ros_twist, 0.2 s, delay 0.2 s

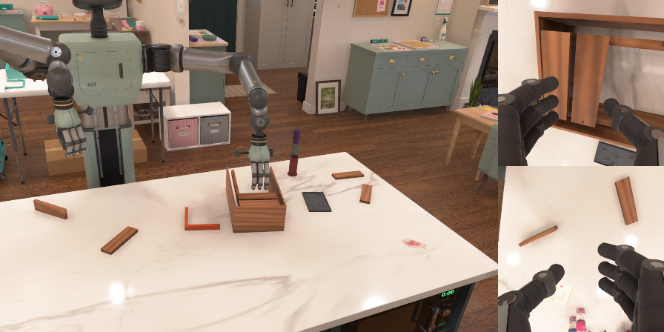R 464 -163 1085, 0 -1 -100, 90 43 0, 38, tips 0 -28 145, 23 28 146, 0 28 146, -23 28 146. L 614 471 927, 23 -6 -97, -94 24 -23, 51, tips 0 35 145, 23 -34 146, 0 -34 147, -23 -34 147. Base. Camera 1889 -147 1729, -81 37 -46, 39 92 5

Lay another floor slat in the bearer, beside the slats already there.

right_twist: {linear: {x: -0.028, y: -0.018, z: -0.063}, angular: {x: 0.00, y: 0.00, z: 1.43}}
right_gripper: {position: 0.017}
right_thumb: {thumb_x: 0.000, thumb_y: 0.006, thumb_z: 0.002}
right_index: {index_x: 0.000, index_y: -0.014, index_z: -0.004}
right_middle: {middle_x: 0.000, middle_y: -0.014, middle_z: -0.004}
right_ring: {ring_x: 0.000, ring_y: -0.014, ring_z: -0.004}
left_twist: {linear: {x: 0.000, y: -0.004, z: 0.086}, angular: {x: 0.00, y: 0.00, z: 0.00}}
left_gripper: {position: 0.052}
left_thumb: {thumb_x: 0.000, thumb_y: 0.000, thumb_z: 0.000}
left_index: {index_x: 0.000, index_y: 0.000, index_z: 0.000}
left_middle: {middle_x: 0.000, middle_y: 0.000, middle_z: 0.000}
left_ring: {ring_x: 0.000, ring_y: 0.000, ring_z: 0.000}
cmd_vel: {linear: {x: 0.000, y: 0.000}, angular: {z: 0.00}}
